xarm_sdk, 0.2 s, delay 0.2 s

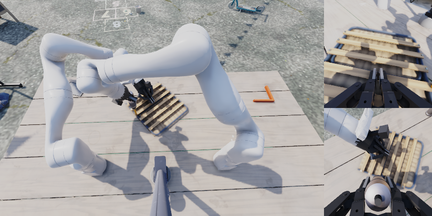R 351 141 200, 38 -22 -90, -51 -86 0, 38. L 443 47 49, -53 -53 -66, -76 65 8, 6. Camera -92 -3 811, 52 -2 -85, -4 -100 0
right.set_servo_cartesian([351.0, 140.7, 200.1, -180.0, -25.9, -30.4])
right.set_gripper_position(374)
left.set_servo_cartesian([442.7, 46.8, 48.8, 173.3, -48.0, -125.7])
left.set_gripper_position(64)

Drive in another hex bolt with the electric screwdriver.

right.set_servo_cartesian([351.2, 140.5, 195.0, -179.9, -25.8, -30.5])
right.set_gripper_position(276)
left.set_servo_cartesian([442.2, 47.8, 42.8, 172.8, -47.7, -125.3])
left.set_gripper_position(83)
